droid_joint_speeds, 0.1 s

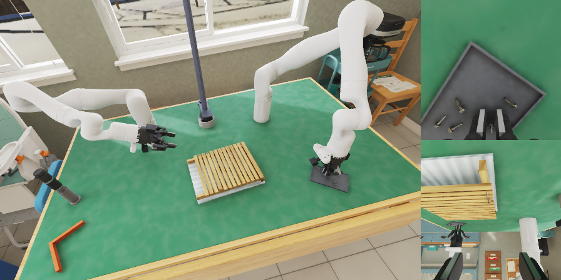R joints -81 70 -86 140 -161 -32 -106, 277 -199 190, 1 87 -50, -100 1 0, 62. L joints -31 48 -31 101 42 43 70, 520 450 29, 1 9 -100, -100 7 0, 10. Camera 908 -95 795, -69 8 -72, 21 97 -10

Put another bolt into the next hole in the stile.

[0.00, 0.00, 0.00, 0.00, 0.00, 0.00, 0.00, 0.27, 0.00, 0.00, 0.00, 0.00, 0.00, 0.00, 0.00, 0.99]
